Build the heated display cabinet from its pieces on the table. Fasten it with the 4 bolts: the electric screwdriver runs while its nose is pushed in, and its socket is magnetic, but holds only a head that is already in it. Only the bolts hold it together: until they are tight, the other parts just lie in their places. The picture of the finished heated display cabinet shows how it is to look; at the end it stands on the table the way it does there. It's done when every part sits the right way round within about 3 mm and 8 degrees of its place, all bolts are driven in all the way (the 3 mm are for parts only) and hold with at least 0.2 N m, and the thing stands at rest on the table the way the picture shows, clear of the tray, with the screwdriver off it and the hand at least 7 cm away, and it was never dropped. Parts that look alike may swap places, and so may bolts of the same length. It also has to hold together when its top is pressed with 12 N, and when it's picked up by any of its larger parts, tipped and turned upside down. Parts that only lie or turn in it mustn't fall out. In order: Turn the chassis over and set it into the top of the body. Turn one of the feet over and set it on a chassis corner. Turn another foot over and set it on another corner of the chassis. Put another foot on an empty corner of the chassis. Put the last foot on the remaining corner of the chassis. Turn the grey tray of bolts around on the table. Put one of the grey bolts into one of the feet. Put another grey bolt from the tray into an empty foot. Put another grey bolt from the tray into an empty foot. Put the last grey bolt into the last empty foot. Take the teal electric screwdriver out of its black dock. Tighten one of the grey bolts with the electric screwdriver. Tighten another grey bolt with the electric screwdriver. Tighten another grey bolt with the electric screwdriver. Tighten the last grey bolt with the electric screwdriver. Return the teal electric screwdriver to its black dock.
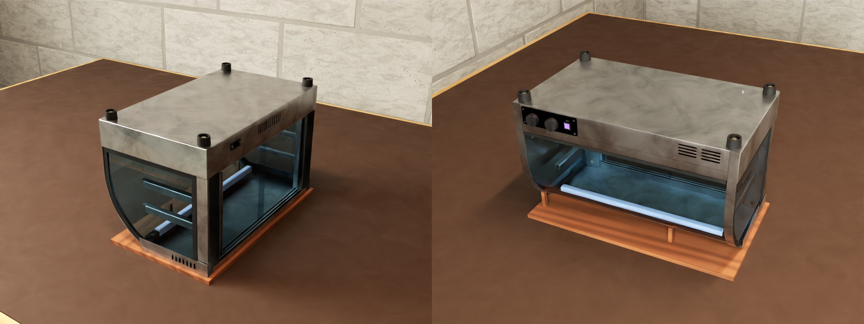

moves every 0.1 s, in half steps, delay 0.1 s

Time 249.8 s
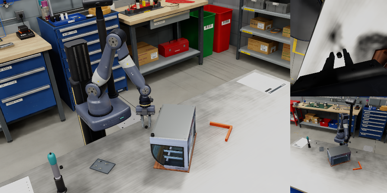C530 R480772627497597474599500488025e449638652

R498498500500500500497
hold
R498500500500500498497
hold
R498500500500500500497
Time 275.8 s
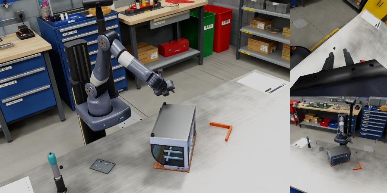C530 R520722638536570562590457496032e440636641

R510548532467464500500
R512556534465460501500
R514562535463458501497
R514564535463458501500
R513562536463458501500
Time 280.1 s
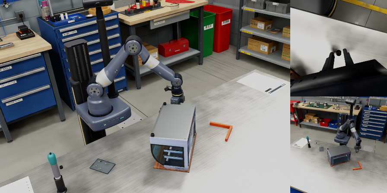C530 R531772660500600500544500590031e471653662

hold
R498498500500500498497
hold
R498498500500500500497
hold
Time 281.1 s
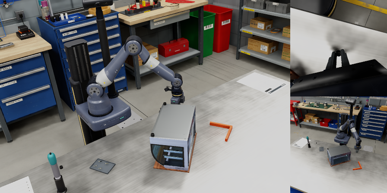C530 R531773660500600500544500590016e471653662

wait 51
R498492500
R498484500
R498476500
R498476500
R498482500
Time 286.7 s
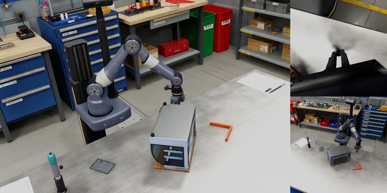C530 R531770660500600500544500590016e470652662

hold
hold
hold
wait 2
R498496500
R498488500
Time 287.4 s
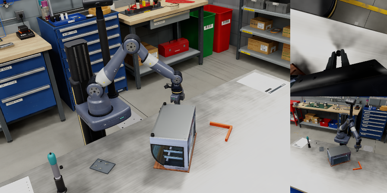C530 R531768660500600500544500590016e469651662

R498476500e500478500
R498466500e504464501
R500456500e506452501
R498448500e504446501
R498438500e502438500
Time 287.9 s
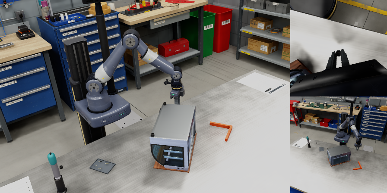C530 R531759660500600500545500590016e469644662

R498432500e504430501
R498430500e508424500
R498428500e512416501
R498432500e518414501
R498438500e525412500
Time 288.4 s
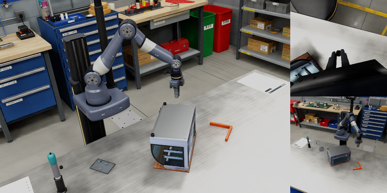C530 R531740660500600500545500590016e466629662

R498444501e527414501
R498452500e531418500
R498462500e533428500
R498476500e531440500
R498488500e529456499
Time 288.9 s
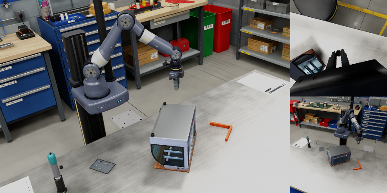C530 R531728660500600500545500590016e465616662

Re523472500
hold
hold
hold
hold
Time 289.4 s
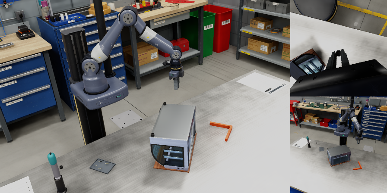C530 R531727660500600500544500590016e469611662

hold
B504503500
B515509500
B529517500
B539523500
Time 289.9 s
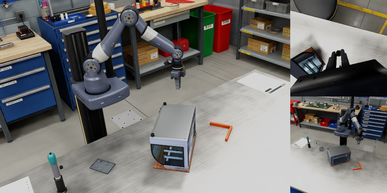C530 R535727658500600500544500590016e471611661

B543526500
B542525500
B534521500
B521513500
hold
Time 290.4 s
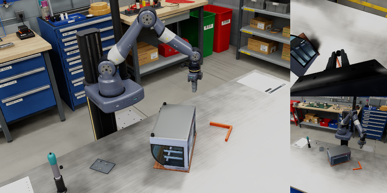C530 R557728647500600500545500590016e494611650

hold
hold
hold
hold
hold
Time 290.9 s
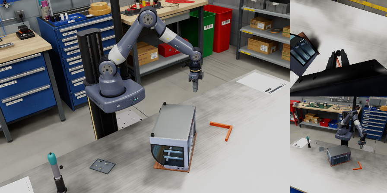C530 R558727647500600500545500590016e495611649

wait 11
R496496491
R495494480500502500500
R495490464500504500500
R494486451500506500500
R494480434500506500500
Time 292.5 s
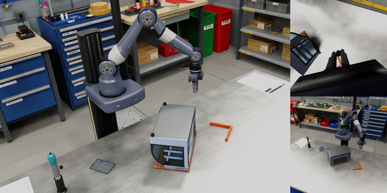C530 R557726643500600500546500589016e495610647

R491478421500506500500
R491476413500508500500
R491476413498510500500
R491474413498508500500
R491474413498508500500
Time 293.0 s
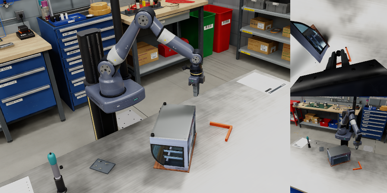C530 R555721622500600500552500585016e491608638

R491482415500508500500
R491492421500508500500
R492502436500506500500
R492508450498504500500
R489510470498504500500
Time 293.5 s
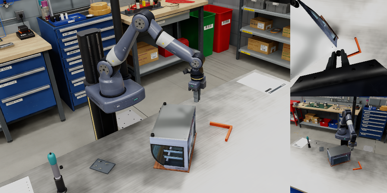C530 R553717601500600500558500582016e489610628

R484512492
R483512504
R483510508
R488506507
hold
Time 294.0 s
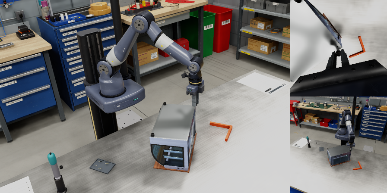C530 R550721598500600500559500581016e489610626

hold
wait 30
R496500501
R490504506
R488508507
R490510508
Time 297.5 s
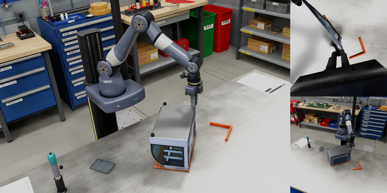C530 R548722599500600500559500581016e489610626

R492510506
R493510502
R496506501
hold
hold
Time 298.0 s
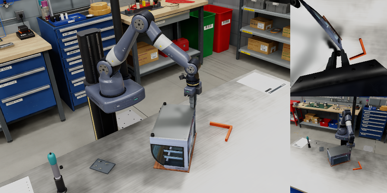C530 R547724600500600499559500581016e489610627

hold
hold
hold
hold
hold
hold
hold
R496506501500500500512
hold
R498504500
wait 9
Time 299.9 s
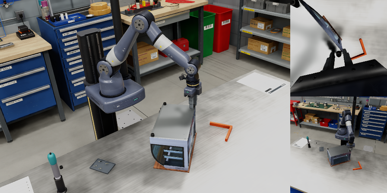C530 R547725600500600499559500581028e489610627

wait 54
R498498500
R496488499
R492476498500502500500
R484470490500504500500
R471468478500508500500
R451472465500512500500
